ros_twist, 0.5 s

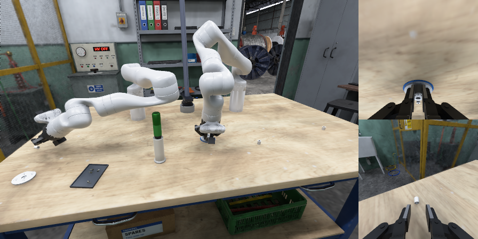R 356 -710 59, -44 -75 -49, -87 50 0, 30. L 432 11 35, -47 12 -88, -24 -97 0, 13. Camera 1072 -216 415, -91 13 -40, 16 99 -2

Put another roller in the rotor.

right_twist: {linear: {x: 0.000, y: 0.000, z: 0.000}, angular: {x: 0.00, y: 0.00, z: 0.00}}
right_gripper: {position: 0.029}
left_twist: {linear: {x: 0.001, y: 0.000, z: 0.015}, angular: {x: 0.00, y: 0.00, z: 0.00}}
left_gripper: {position: 0.025}
